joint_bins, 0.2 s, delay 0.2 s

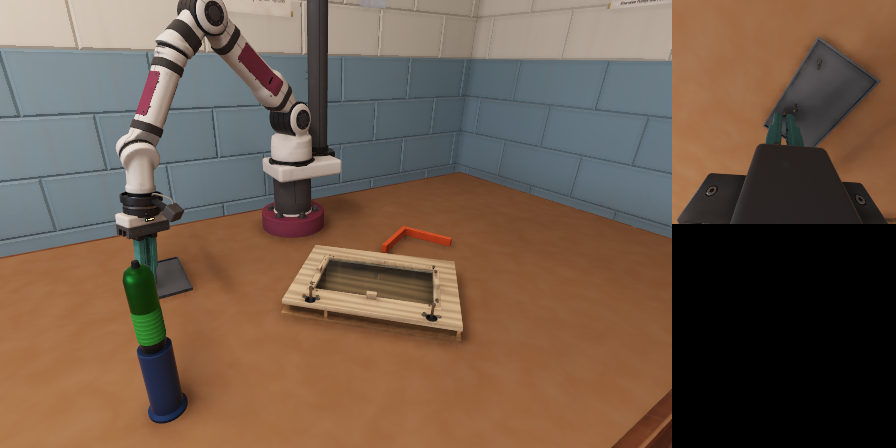R joints 69 41 109 -2 25 74, 157 -385 27, 7 -12 -99, -45 88 -14, 6. Camera 873 -397 426, -78 48 -40, 52 86 2

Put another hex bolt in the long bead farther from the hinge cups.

119 121 131 137 153 92 0
